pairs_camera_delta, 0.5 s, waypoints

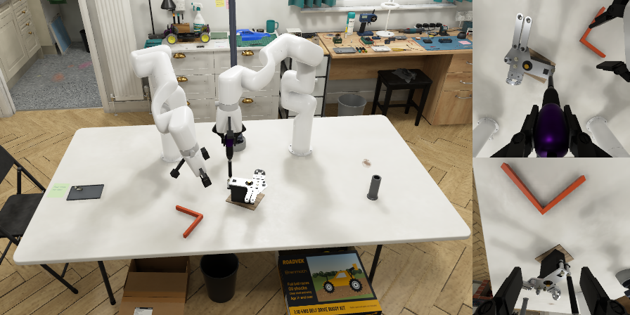R -132 77 1601, 28 71 64, -40 -52 75, 80. L -28 -72 1625, 0 81 58, -100 4 -5, 36. Camera 1938, -2 -82 -58

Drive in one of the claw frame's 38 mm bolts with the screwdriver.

R: position x=+0 y=+0 z=+0 grip=-1 | L: position x=+2 y=-1 z=+1 rotation rx=-0.6 ry=-0.1 rz=-0.6 grip=-36
